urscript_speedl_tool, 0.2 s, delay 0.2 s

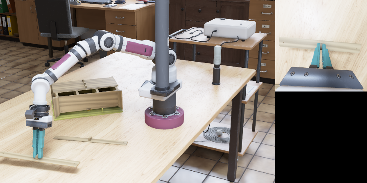R -362 701 1250, -8 96 -27, -96 -1 27, 7. Camera 1517, -1 35 93, 100 2 0

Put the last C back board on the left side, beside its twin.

speedl(in_tool([-0.089, -0.008, -0.058, 0.20, -0.02, -0.68]), a=5)
rq_move(255)
